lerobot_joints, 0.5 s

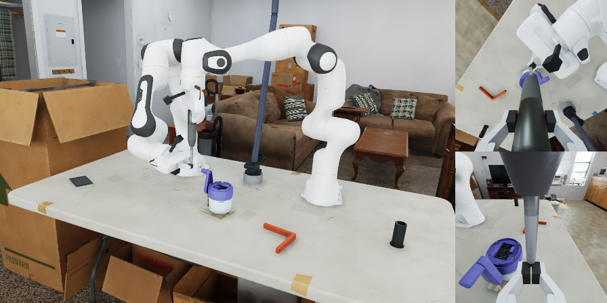R joints -33 16 45 142 90 66 -154, 482 -94 207, 0 98 -18, 100 0 0, 2. L joints 17 10 32 97 -5 73 4, 482 -83 400, 0 -1 -100, -72 -70 1, 33. Camera 1617 576 662, -87 -39 -28, -42 91 4
{"right_j1.pos": -32.5, "right_j2.pos": 16.1, "right_j3.pos": 44.5, "right_j4.pos": 141.7, "right_j5.pos": 90.0, "right_j6.pos": 65.9, "right_j7.pos": -153.7, "right_grip.pos": 2, "left_j1.pos": 17.1, "left_j2.pos": 10.2, "left_j3.pos": 31.8, "left_j4.pos": 97.2, "left_j5.pos": -5.3, "left_j6.pos": 73.5, "left_j7.pos": 4.3, "left_grip.pos": 41}

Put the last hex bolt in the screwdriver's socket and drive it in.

{"right_j1.pos": -32.7, "right_j2.pos": 16.1, "right_j3.pos": 44.6, "right_j4.pos": 141.6, "right_j5.pos": 90.0, "right_j6.pos": 66.0, "right_j7.pos": -153.0, "right_grip.pos": 21, "left_j1.pos": 17.1, "left_j2.pos": 10.2, "left_j3.pos": 31.8, "left_j4.pos": 97.4, "left_j5.pos": -5.2, "left_j6.pos": 73.2, "left_j7.pos": 4.3, "left_grip.pos": 25}
